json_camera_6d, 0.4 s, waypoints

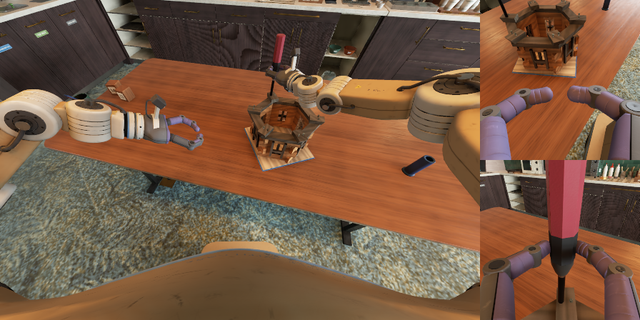R 138 -356 621, -27 -68 68, 96 -20 18, 23, tips 0 -17 144, 0 23 148. L -112 -79 464, 79 -1 61, 41 75 -52, 15, tips 0 16 130, 0 -15 130. Base. Head 0 55. Camera 605, 0 -57 -82
{"right": {"position": [0.138, -0.356, 0.621], "rotation": [-0.012, -0.702, -0.712, 0.962, -0.203, 0.184], "gripper": 0.023, "thumb": [0.000, -0.017, 0.144], "index": [0.000, 0.023, 0.148]}, "left": {"position": [-0.112, -0.079, 0.464], "rotation": [0.455, -0.664, -0.593, 0.412, 0.748, -0.521], "gripper": 0.015, "thumb": [0.000, 0.016, 0.130], "index": [0.000, -0.015, 0.130]}, "base": [0.000, 0.000, 0.000], "head": [0.000, 0.961]}

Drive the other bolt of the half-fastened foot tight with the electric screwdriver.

{"right": {"position": [0.138, -0.352, 0.626], "rotation": [-0.017, -0.711, -0.703, 0.962, -0.202, 0.181], "gripper": 0.008, "thumb": [0.000, 0.005, 0.135], "index": [0.000, -0.019, 0.124]}, "left": {"position": [-0.112, -0.079, 0.465], "rotation": [0.456, -0.664, -0.593, 0.412, 0.748, -0.521], "gripper": 0.015, "thumb": [0.000, 0.016, 0.130], "index": [0.000, -0.015, 0.130]}, "base": [0.000, 0.000, 0.000], "head": [0.001, 0.961]}
